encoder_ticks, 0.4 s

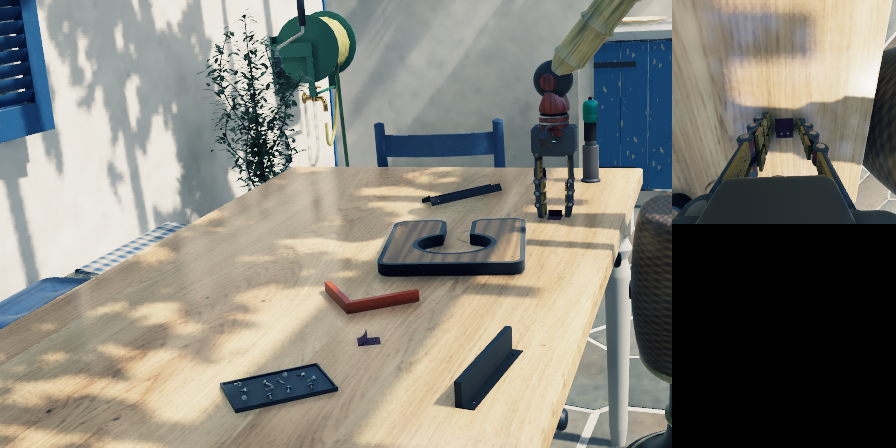R joints 7 -32 63 109 0 39 83, 362 -39 22, 0 0 -100, -100 0 0, 42. Torso joints 61. Base. Camera 6 2071 591, 37 -89 -26, -93 -36 -8
2125,1687,2769,3284,2046,2495,2996,42,61,0,0,2048

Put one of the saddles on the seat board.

2124,1689,2768,3282,2044,2498,2999,2,61,0,0,2048
